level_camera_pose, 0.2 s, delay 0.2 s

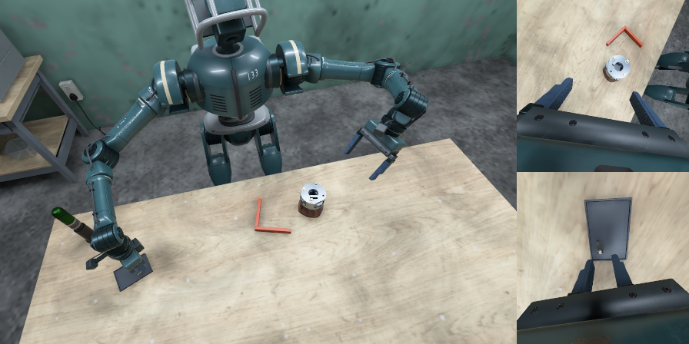R -438 855 278, 0 100 0, -71 0 71, 32. L 276 638 499, -44 87 -23, -46 0 89, 104. Base. Camera 907, -4 80 60, 100 5 0
R390714320500600500429500571032 L569659375456587477454500589104 B500500500

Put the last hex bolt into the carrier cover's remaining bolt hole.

R391716319500600500429500570019
